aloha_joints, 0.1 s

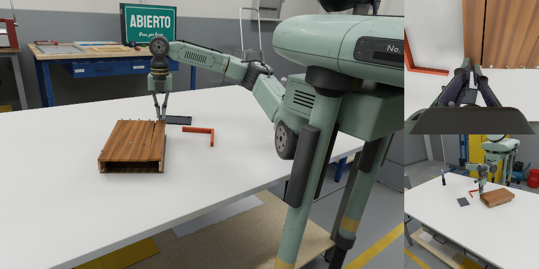R joints 29 102 -77 89 102 -104 -88, 736 152 98, 0 -2 -100, 49 87 -2, 6. Torso joints 512. Base. Camera -174 598 460, 75 -53 -40, -56 -83 5
[0.504, 1.786, -1.341, 1.557, 1.783, -1.818, -1.529, 0.05, 0.512, 0.000, 0.000, 0.000]

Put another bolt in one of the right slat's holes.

[0.505, 1.782, -1.343, 1.560, 1.780, -1.816, -1.528, 0.06, 0.512, 0.000, 0.000, 0.000]
